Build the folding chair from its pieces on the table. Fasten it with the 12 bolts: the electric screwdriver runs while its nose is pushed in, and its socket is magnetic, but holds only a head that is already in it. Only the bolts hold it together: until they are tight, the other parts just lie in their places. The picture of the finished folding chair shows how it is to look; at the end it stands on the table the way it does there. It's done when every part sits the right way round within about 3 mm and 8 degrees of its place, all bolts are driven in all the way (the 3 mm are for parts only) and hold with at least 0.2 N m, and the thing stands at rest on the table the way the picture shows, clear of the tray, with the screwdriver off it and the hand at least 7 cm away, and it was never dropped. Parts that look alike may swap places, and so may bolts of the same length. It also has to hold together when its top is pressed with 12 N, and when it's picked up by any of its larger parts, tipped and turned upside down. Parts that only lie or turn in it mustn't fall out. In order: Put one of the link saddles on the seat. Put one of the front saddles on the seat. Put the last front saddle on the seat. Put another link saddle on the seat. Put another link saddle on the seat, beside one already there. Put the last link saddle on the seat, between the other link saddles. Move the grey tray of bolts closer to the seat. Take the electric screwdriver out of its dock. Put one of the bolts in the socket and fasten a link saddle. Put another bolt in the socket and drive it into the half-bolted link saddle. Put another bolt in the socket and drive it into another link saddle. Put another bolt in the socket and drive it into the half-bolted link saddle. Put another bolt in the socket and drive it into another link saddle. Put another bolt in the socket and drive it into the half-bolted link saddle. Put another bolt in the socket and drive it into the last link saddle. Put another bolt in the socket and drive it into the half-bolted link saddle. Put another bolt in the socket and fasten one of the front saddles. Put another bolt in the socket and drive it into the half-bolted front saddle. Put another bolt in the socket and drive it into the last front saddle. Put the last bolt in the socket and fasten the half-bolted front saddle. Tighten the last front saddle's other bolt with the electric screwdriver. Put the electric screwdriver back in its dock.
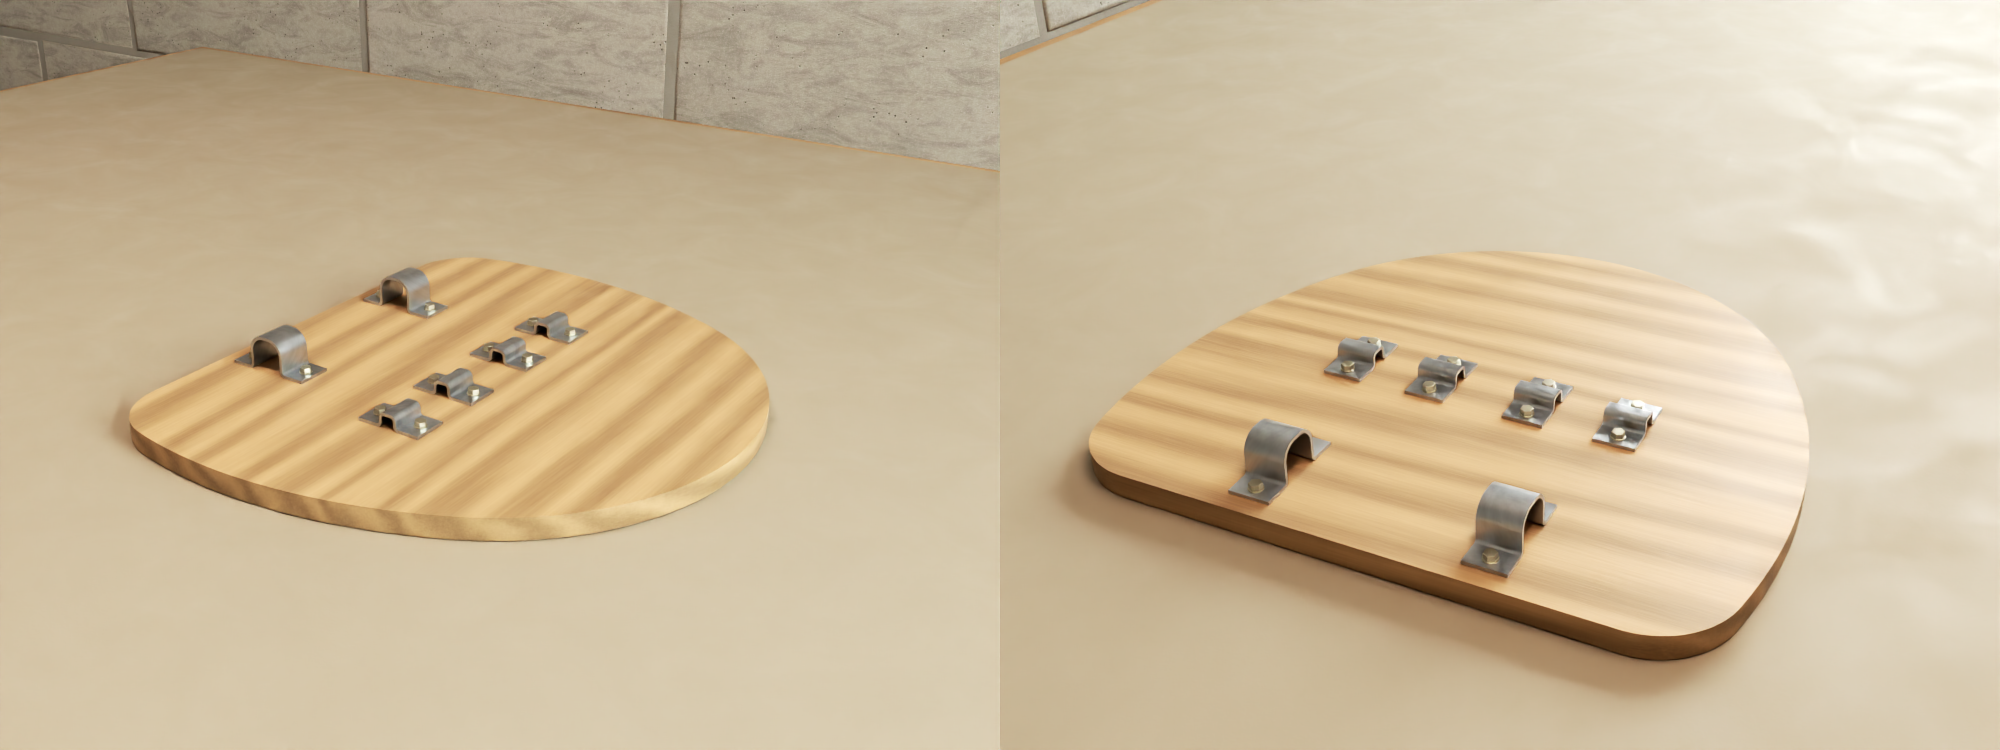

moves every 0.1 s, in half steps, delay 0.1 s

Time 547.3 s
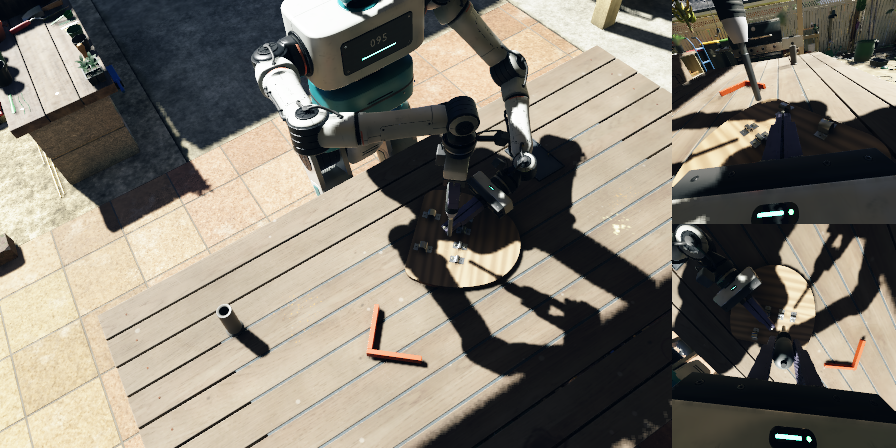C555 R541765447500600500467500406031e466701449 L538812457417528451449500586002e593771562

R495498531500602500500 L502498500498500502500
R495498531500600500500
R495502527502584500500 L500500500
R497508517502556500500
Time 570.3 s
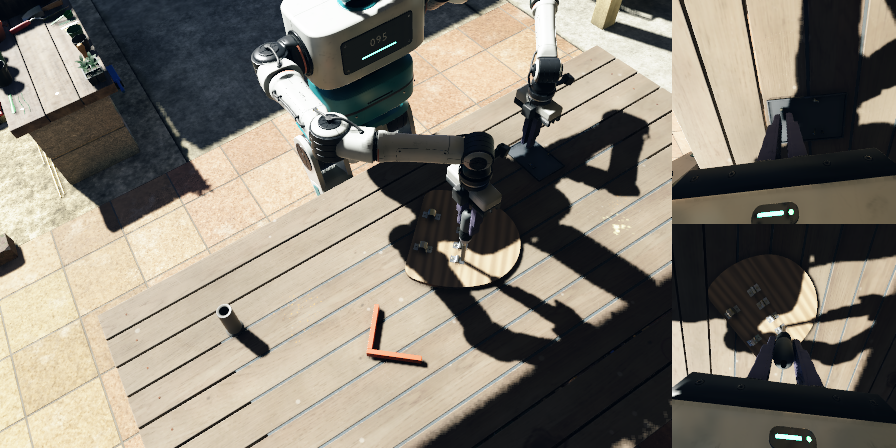C555 R549781437500600501551501414031e475711452 L608820533497600498555500417010e615730607

R498500502 L502514502500498500500
L500510500
R496500499 L500506500
R495500497 L500502500500500500503
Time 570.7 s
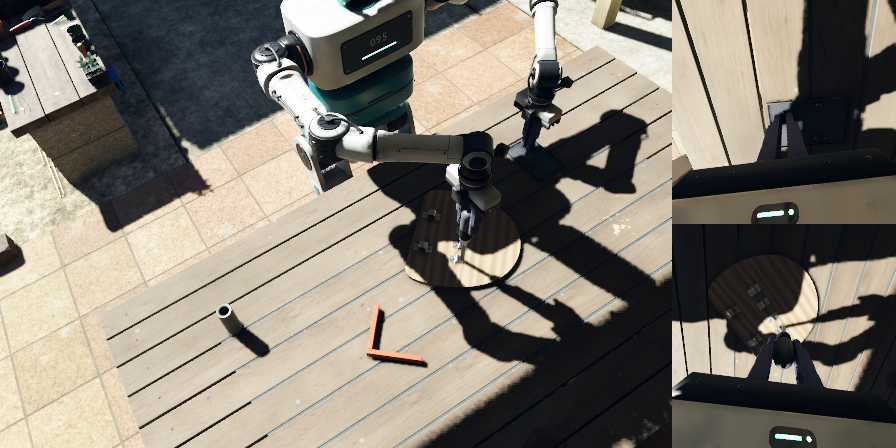C555 R548781437500600501551500414031e475711452 L608822533497600498556500417010e614731606

R497500494 L500502502500500500503
R501500494 L500502502500500500490
hold
R504500499
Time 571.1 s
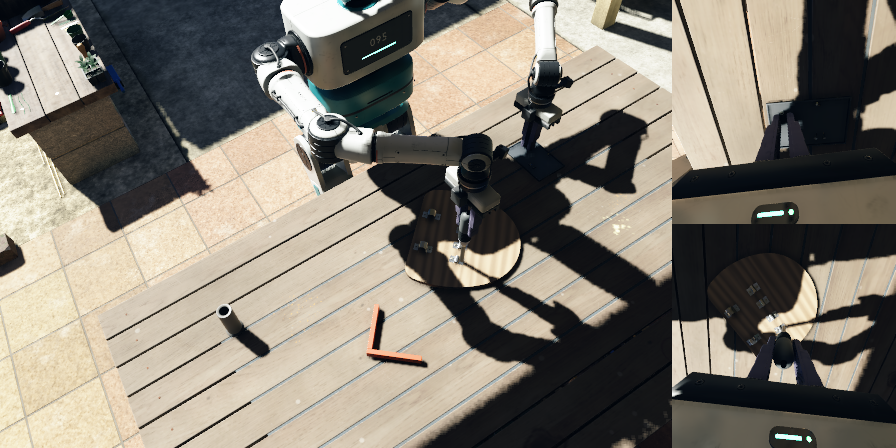C555 R548781436500600501551501414031e474711452 L608822533497600498556500417012e614731606

R504500501
R503500504
R501500504 L500502498
hold
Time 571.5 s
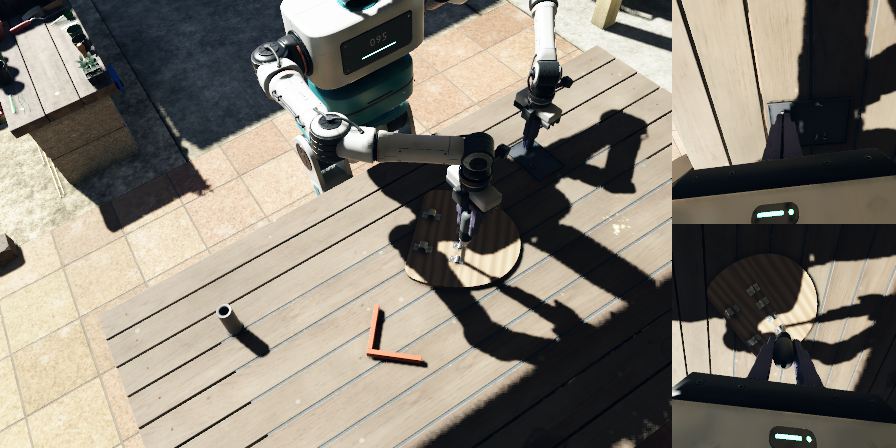C555 R549781437500600500551500414031e475711452 L608822533497600498556500417001e614731606

R498500500
R498500500
hold
R500500500
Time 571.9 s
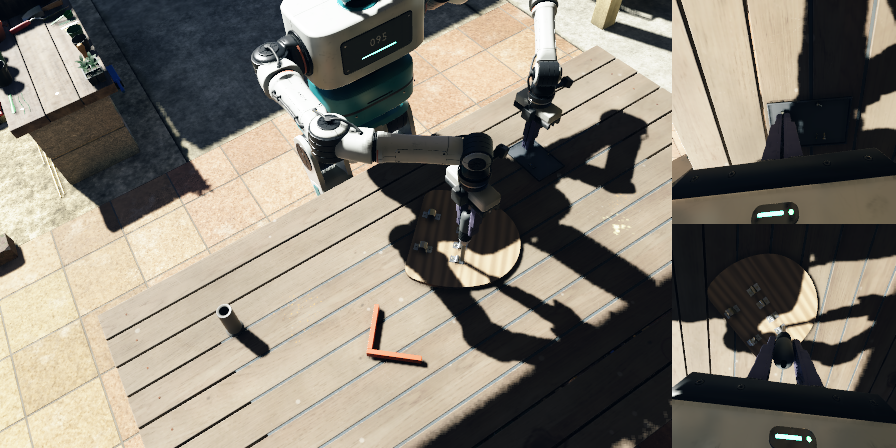C555 R548781437501600501551500414031e474711452 L608822533497600498556500417002e614731606

hold
hold
hold
hold
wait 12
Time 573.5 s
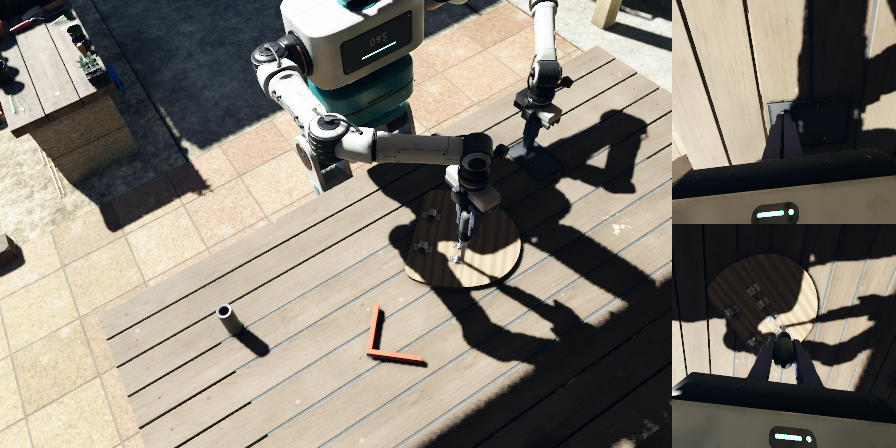C555 R548781437500600501551500414031e475711452 L608822533497600498556500417002e614731606

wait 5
R500502500 L500496500
R502504500 L498474500
R502506500 L495452497500510500500
R500510500 L485446482502540498500
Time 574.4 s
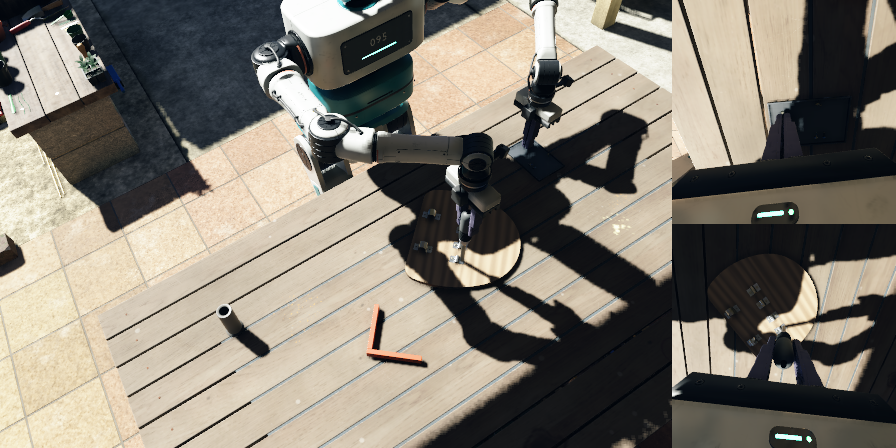C555 R548781437500600501551501414031e475711452 L608820533497600498556500417002e614730607

R500512500 L474456466501568496500
L468476457501588496500e512516451
R500508498 L468490455501598496500
R500508498 L465494453501600494500
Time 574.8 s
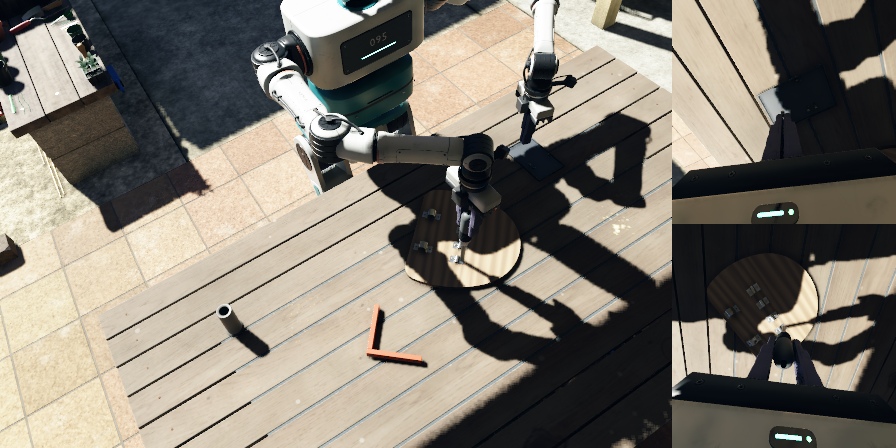C555 R548782437500600501551501414031e475712452 L603811527499600499514499401002e616731601

R498510498 L463494454499600494500
L463494452497602494500
L463494450495602497500
L461494450495602497500
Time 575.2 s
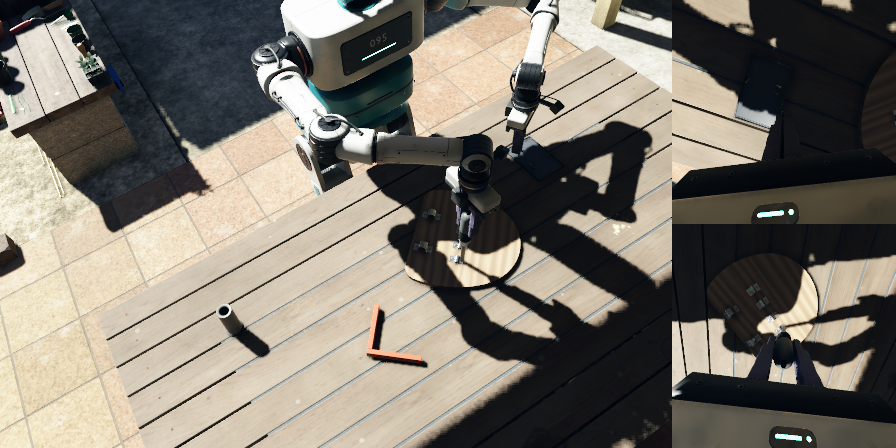C555 R548782437500600501551501414031e475712452 L595809517503600498441500419002e617736590

R498508500 L461492450493602497500
R500508500 L458496446492600499500
L455500441488598500500e498500464
R500510500 L448498434478596502500
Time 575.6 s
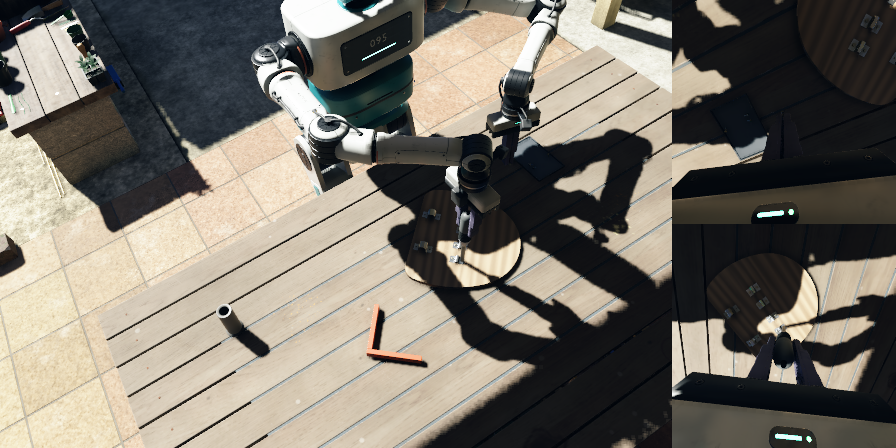C555 R548782437501600501551500414031e475712452 L586808506501600492401500483002e616739580

R500510500 L439496428467590508500
L429496421458576515500
L424498414452564527500
L421498410447552536500
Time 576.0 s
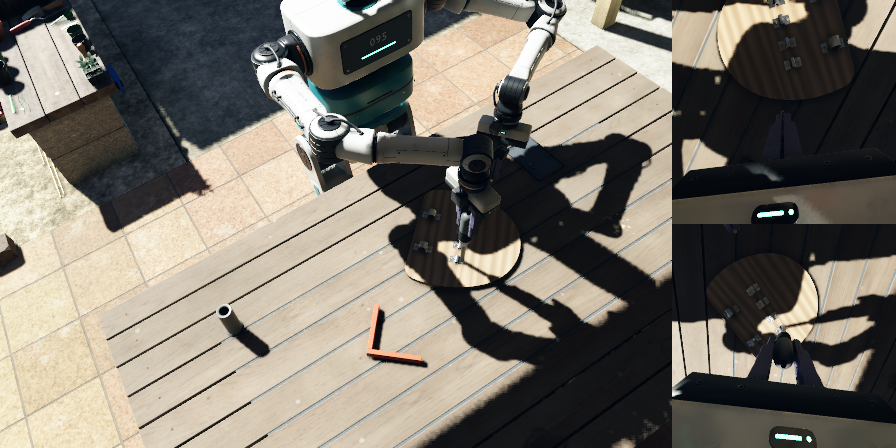C555 R548782437500600501551500414031e475712452 L573807491485595474412499547002e616740576

R500510498 L421496410449542544500
L423496410451536547500
L426498412455534546500
L428510423465528543500e440590446
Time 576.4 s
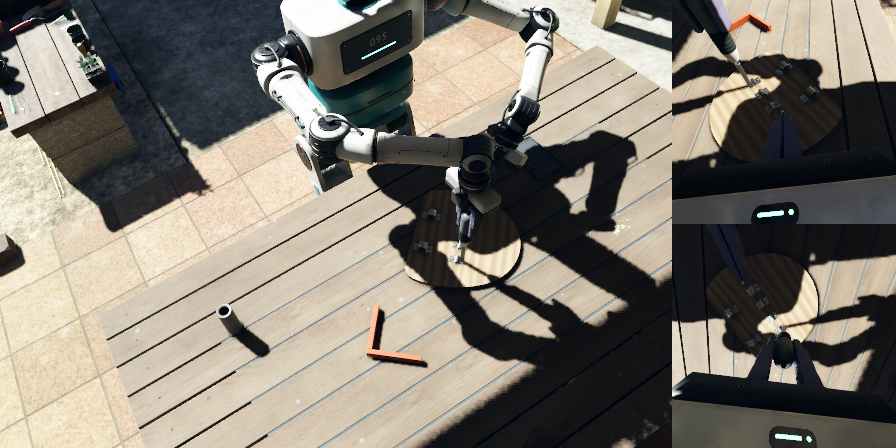C555 R548782437500600501551501414031e475712452 L555807472446571455435499576002e611750574

L432524437474522535500
L444538457485512521500
L461540474
L480532487
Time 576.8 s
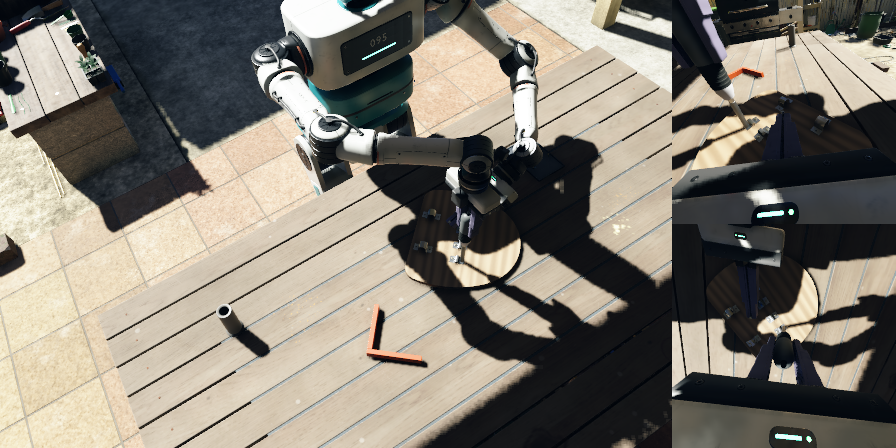C555 R548782437500600501551501414031e475712452 L540811458423545455449500586002e598766563

L493524495
L500518498
L502516498
hold
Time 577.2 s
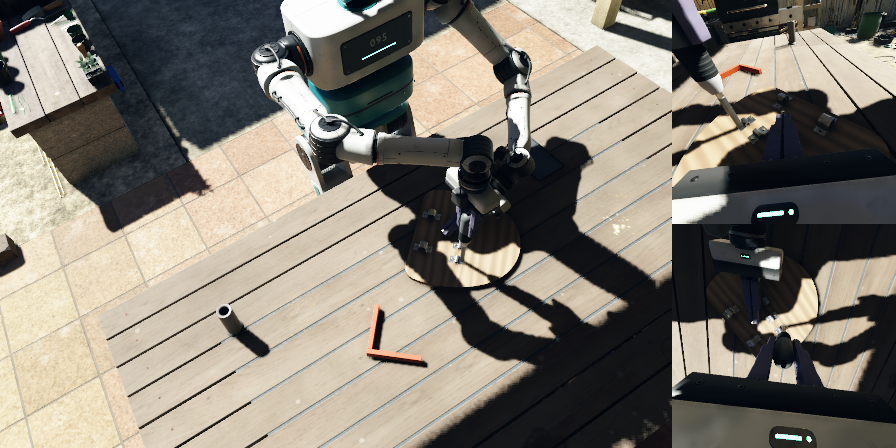C555 R548782437500600501551501414031e475712452 L537817457423545454449500586002e595768561

hold
hold
hold
hold
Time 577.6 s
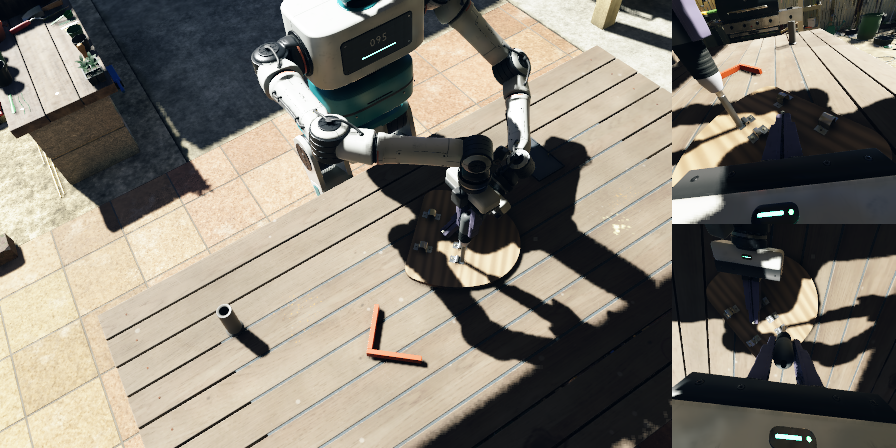C555 R548782437500600501551501414031e475712452 L538817457423544454449500586002e595769560

hold
hold
hold
hold
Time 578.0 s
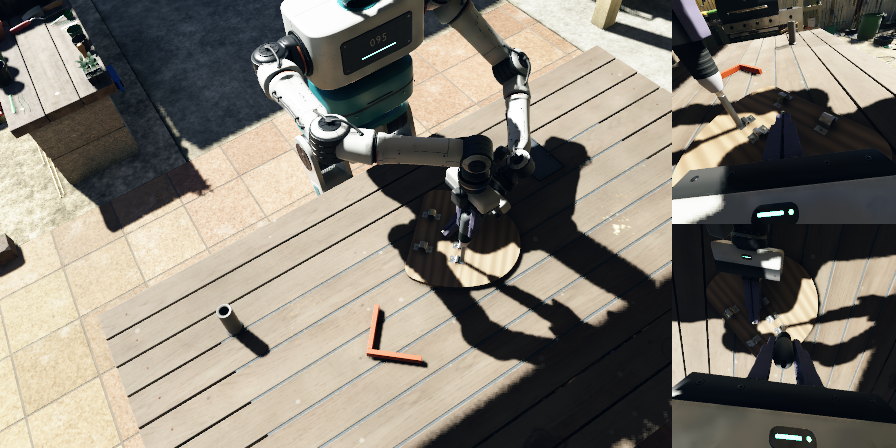C555 R548782437500600501551501414031e475712452 L538817457423544454449500586002e595769560

hold
R498502498
R498498498
hold
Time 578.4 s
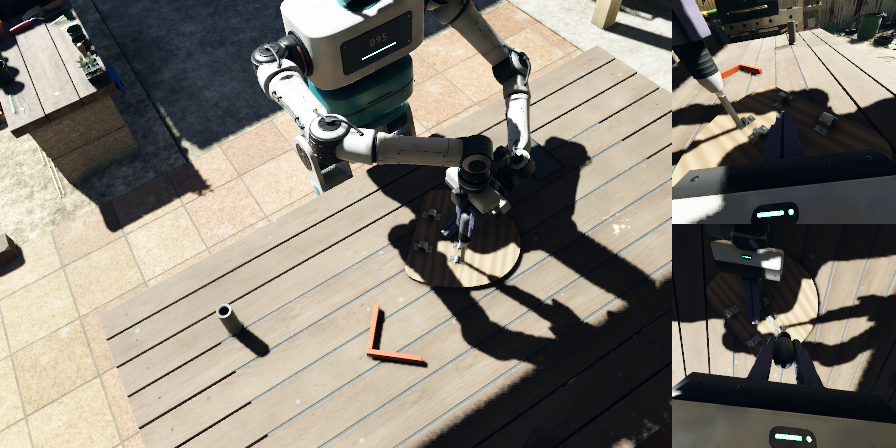C555 R548782437500600501551500414031e475712452 L538817457423544454449500586002e595769560

hold
hold
hold
hold
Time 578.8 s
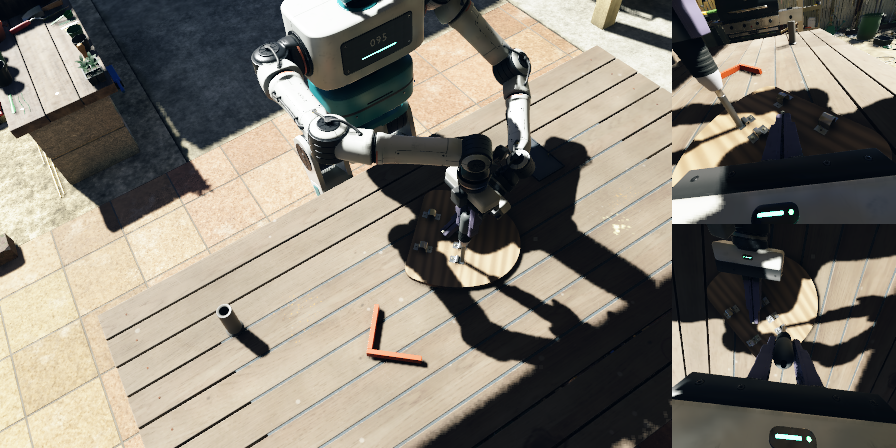C555 R548782437501600501551500414031e474712452 L538817457423544454449500586002e595769560

R492492499
R482476503
R473472507
R471494511
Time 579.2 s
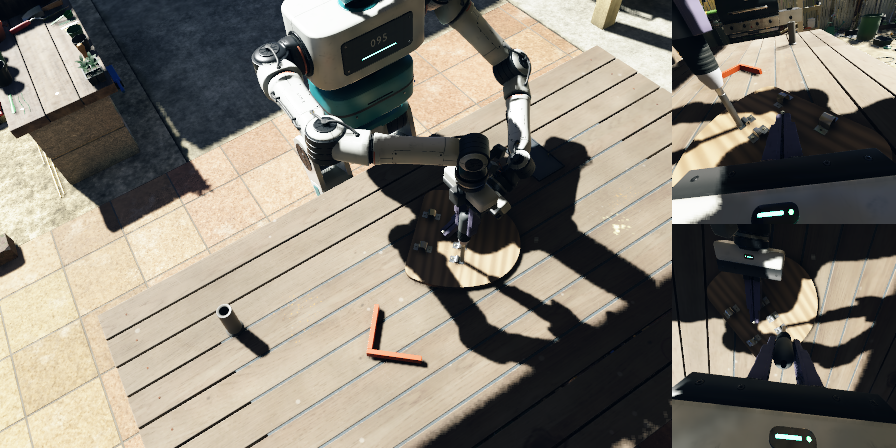C555 R547780437502600500551499414031e472711450 L538817457423544454449500586002e595769560

R479512508
R490514504
R500508500
R504508499
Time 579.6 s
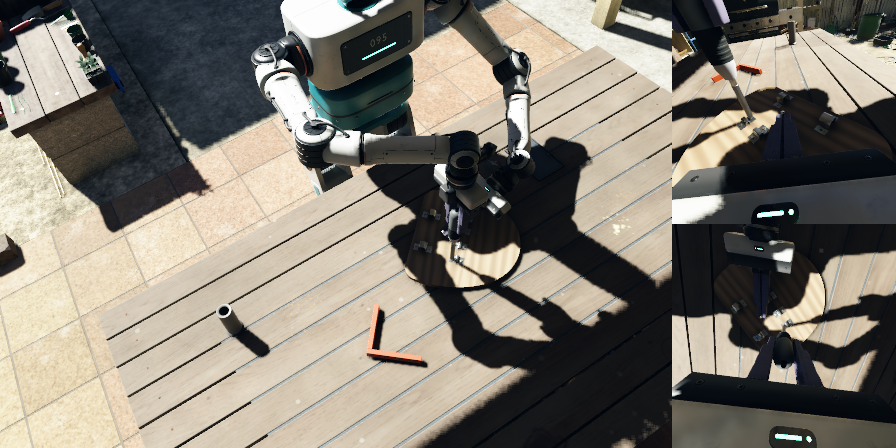C555 R542781439500600501551500414031e468711449 L538817457423544454449500586002e595769560

R502512500
R500512500
R500512500
hold
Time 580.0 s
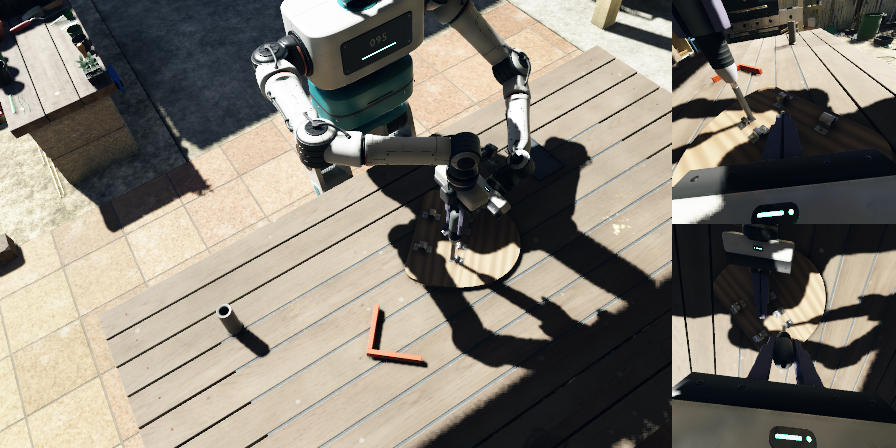C555 R542782439500600501551501414031e468711449 L538817457423544454449500586002e595769560

hold
hold
R500508500
hold
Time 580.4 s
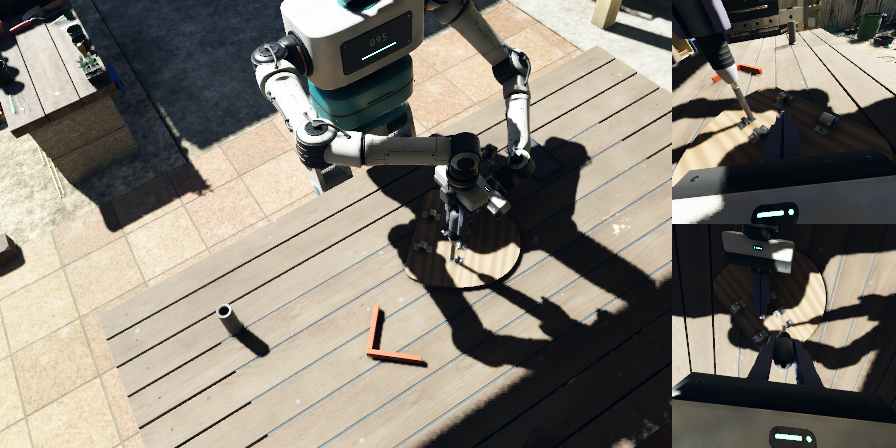C555 R542782439500600501551501414031e468711449 L538817457423544454449500586002e595769560

R500508500
R500510500
hold
hold
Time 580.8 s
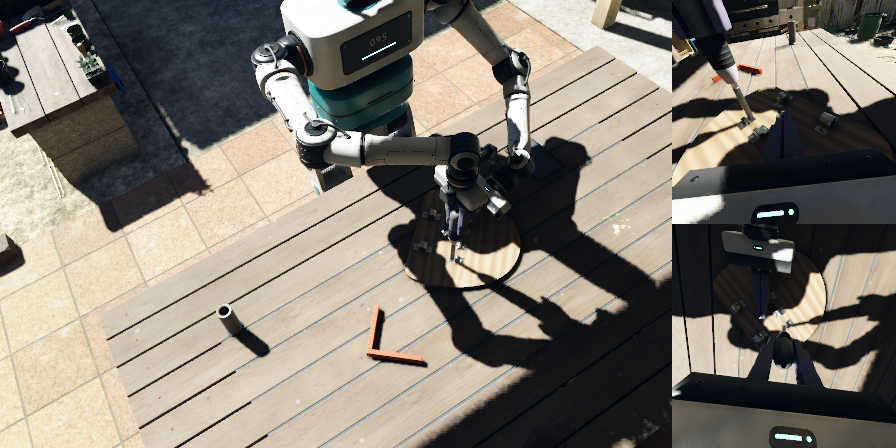C555 R542782439500600500551500414031e468711449 L538817457423544454449500586002e595769560

hold
hold
hold
hold
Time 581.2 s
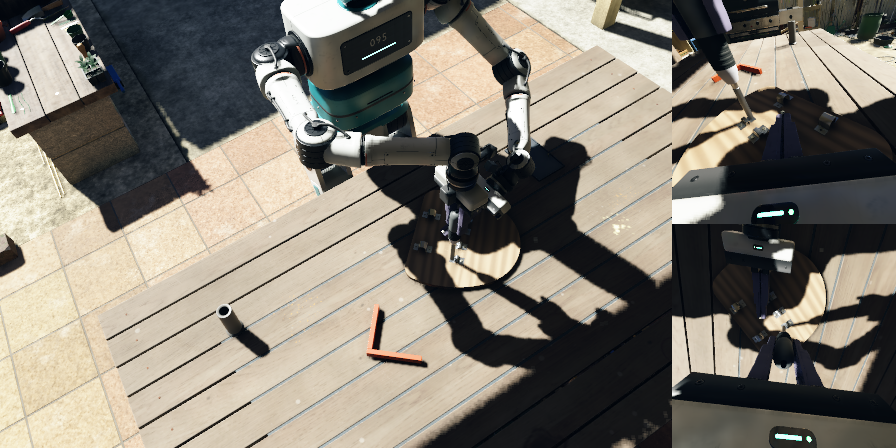C555 R542782439500600500551500414031e468711449 L538817457423544454449500586002e595769560

hold
hold
hold
hold
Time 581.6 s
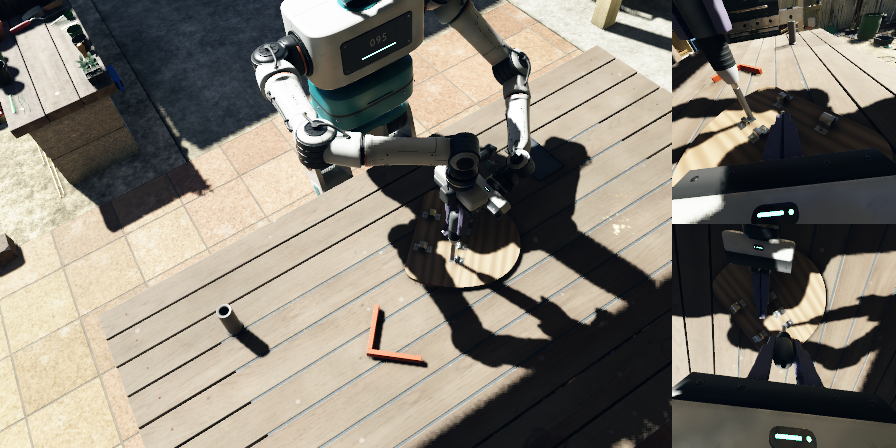C555 R542782439500600500551500414031e468711449 L538817457423544454449500586002e595769560

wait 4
R502506500
R500500500
R500498502
hold
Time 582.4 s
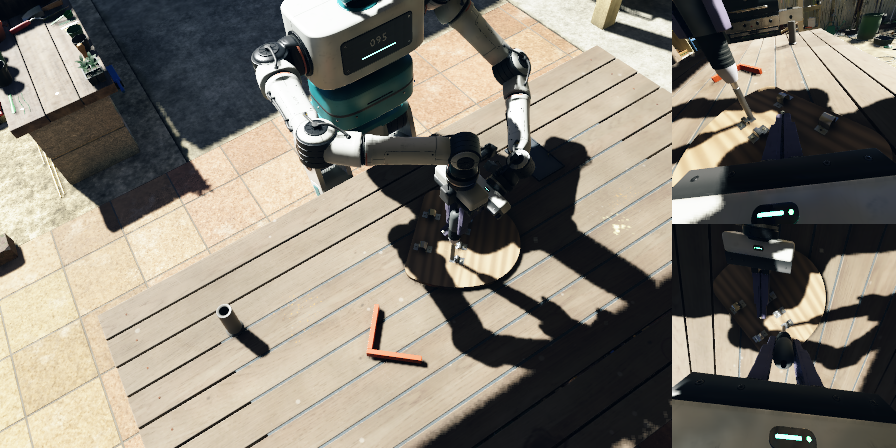C555 R542782439500600500551500414031e468711449 L538817457423544454449500586002e595769560

hold
hold
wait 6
R500488500
R502466500
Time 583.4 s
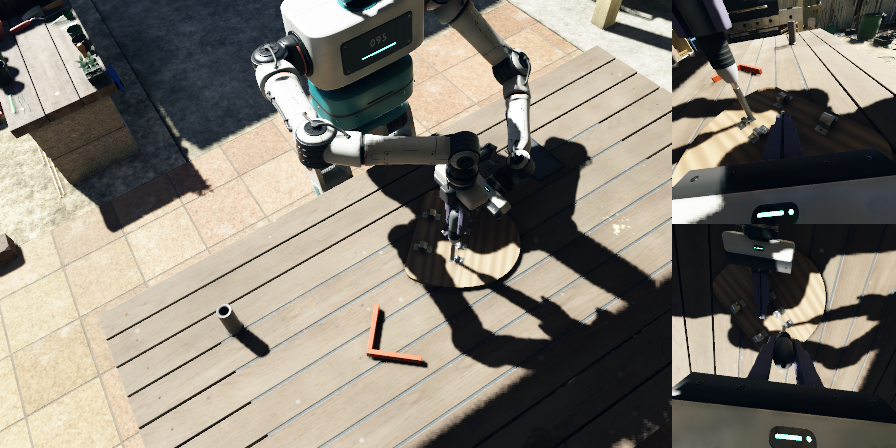C555 R542782439500600500551500414031e468711449 L538817457423544454449500586002e595769560

R501436504500512500500
R497416509500530500500
R495430519500556500500 L500496502497500505500
R495464527500582500500 L502482502491500516500
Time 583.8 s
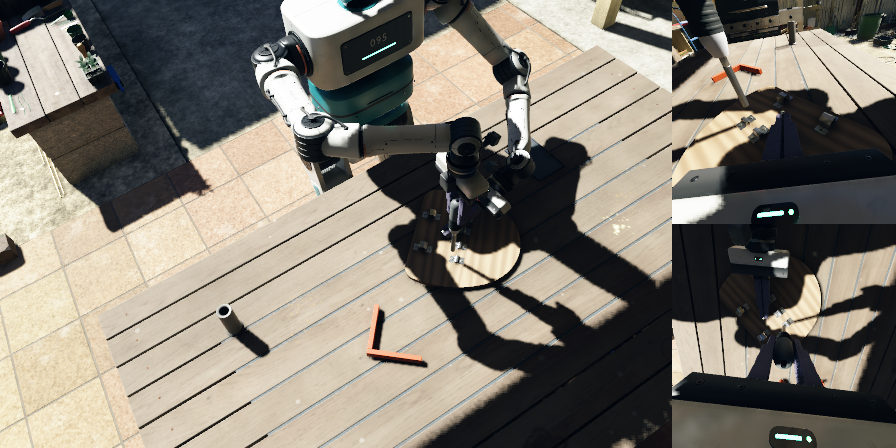C555 R542770440500600501542500409031e467705449 L538817457423544454449500586002e595769560

R494490534500598500500 L504470501486500523500
R492496534500604500500 L502470502484500525500
R490500534500604500500e492484499 L500480502489500518500
R492502534500604502500
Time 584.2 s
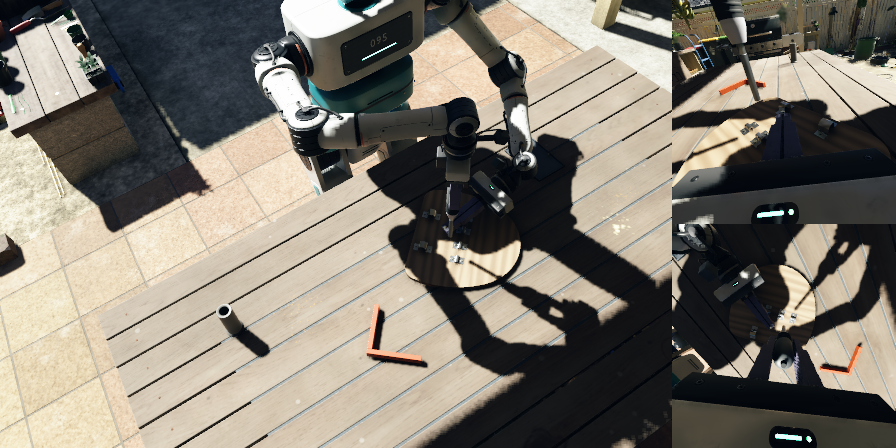C555 R541766447500600500474500403031e465701449 L538812457418529451449500586002e592773563

R492500534500602500500 L500498500
R491498532500600500500
R492500526502582500500
R497506517502554500500
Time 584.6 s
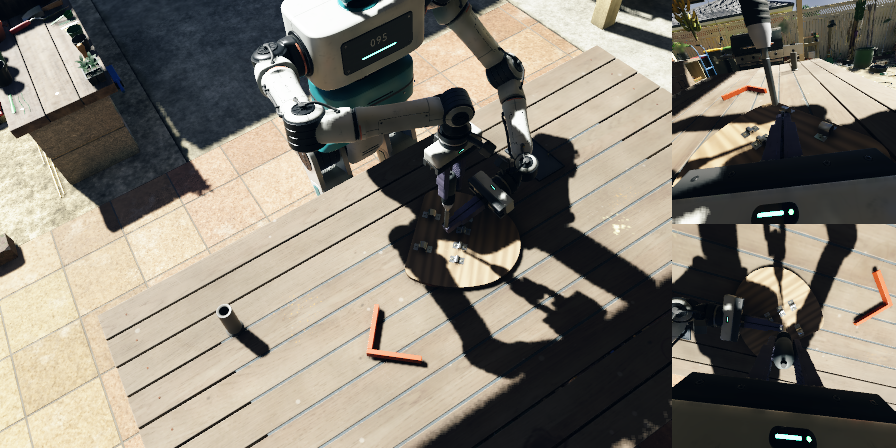C555 R539766455500600500411500455031e464698449 L538811457417525450449500586002e591773563

R499508508500530500500
hold
hold
hold
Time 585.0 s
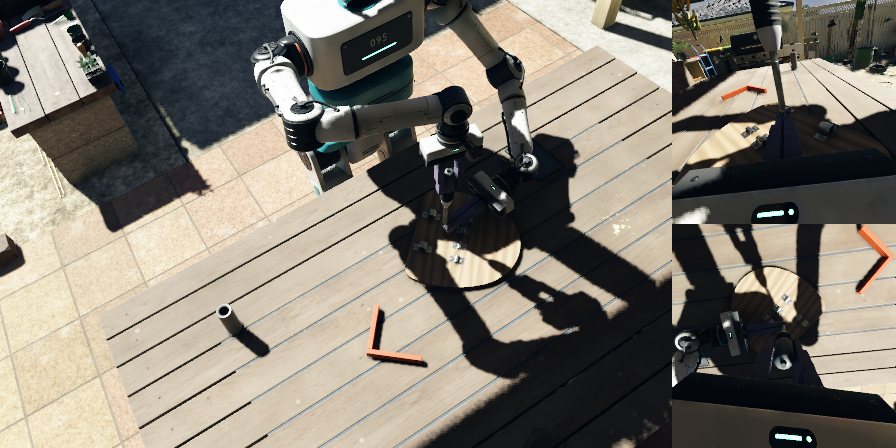C555 R538767456500600500404500473031e464698449 L538811457417525450449500586002e591773563

hold
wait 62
R500504500
R502512498
R502514498
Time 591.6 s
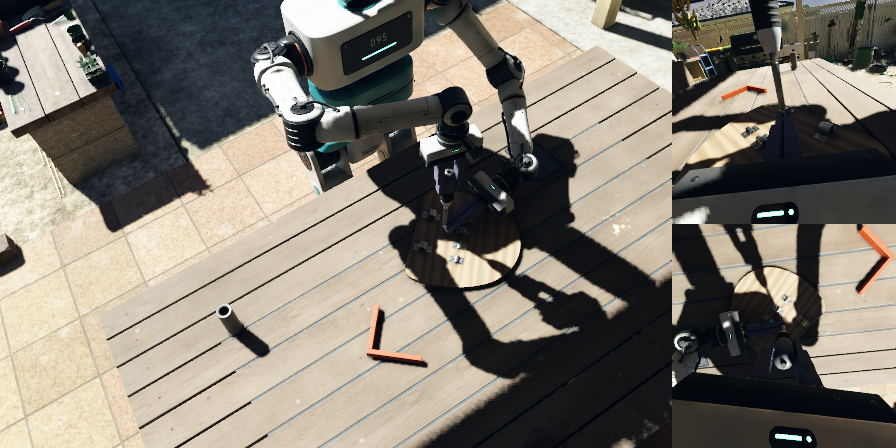C555 R538768456500600500404500473031e464698449 L538811457417525450449500586002e591773563

R502508500500498500500
R502504502500468500500
R502502502500428500500
R503502504500408500500
